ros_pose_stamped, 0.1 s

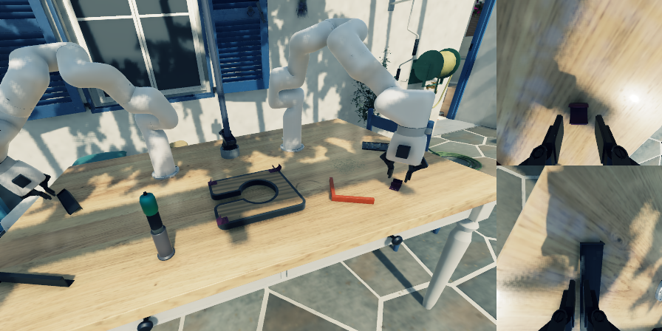R 138 -767 56, -21 35 -91, -48 78 41, 10. L 556 501 56, 1 -1 -100, 87 50 0, 43. Camera 1072 -184 487, -86 22 -46, 29 95 -8
right_pose: {position: {x: 0.1385, y: -0.7669, z: 0.0556}, orientation: {x: 0.266, y: -0.941, z: -0.201, w: 0.056}}
right_gripper: {position: 0.0103}
left_pose: {position: {x: 0.5563, y: 0.5006, z: 0.0556}, orientation: {x: 0.500, y: 0.866, z: -0.002, w: 0.005}}
left_gripper: {position: 0.0430}

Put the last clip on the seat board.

left_pose: {position: {x: 0.5561, y: 0.4996, z: 0.0536}, orientation: {x: 0.500, y: 0.866, z: -0.002, w: 0.005}}
